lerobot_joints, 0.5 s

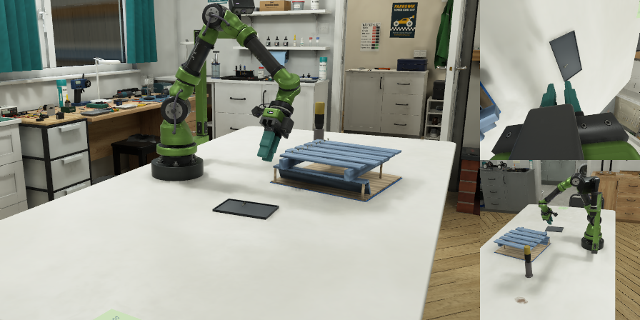R joints -24 22 -24 114 -46 66 9, 351 -98 121, -11 -54 -84, -13 -83 55, 20. Camera 847 -1303 430, -42 88 -24, 90 43 0
{"j1.pos": -23.6, "j2.pos": 21.5, "j3.pos": -24.4, "j4.pos": 113.9, "j5.pos": -46.4, "j6.pos": 66.4, "j7.pos": 9.1, "grip.pos": 21}

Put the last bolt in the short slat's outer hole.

{"j1.pos": -20.2, "j2.pos": 22.9, "j3.pos": -23.3, "j4.pos": 120.7, "j5.pos": -56.4, "j6.pos": 56.2, "j7.pos": -12.2, "grip.pos": 21}
